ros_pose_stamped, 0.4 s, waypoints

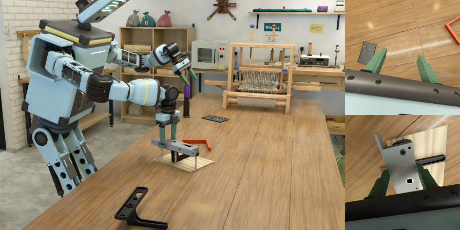R 549 -200 109, 0 0 -100, 47 88 0, 59. L 540 350 282, 57 0 -82, -41 -86 -28, 67. Base. Camera 960 -1817 637, -23 94 -24, 97 24 1
right_pose: {position: {x: 0.5489, y: -0.2000, z: 0.1088}, orientation: {x: -0.241, y: -0.971, z: -0.001, w: 0.000}}
right_gripper: {position: 0.0591}
left_pose: {position: {x: 0.5404, y: 0.3504, z: 0.2823}, orientation: {x: -0.921, y: 0.249, z: -0.291, w: 0.076}}
left_gripper: {position: 0.0669}
base: {forward: 0.0000, left: 0.0000, turn_left: 0.000}

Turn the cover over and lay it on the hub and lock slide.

right_pose: {position: {x: 0.5490, y: -0.2001, z: 0.1078}, orientation: {x: -0.241, y: -0.971, z: -0.002, w: 0.005}}
right_gripper: {position: 0.0741}
left_pose: {position: {x: 0.5402, y: 0.3499, z: 0.2829}, orientation: {x: -0.921, y: 0.250, z: -0.291, w: 0.075}}
base: {forward: -0.0002, left: 0.0001, turn_left: 0.000}
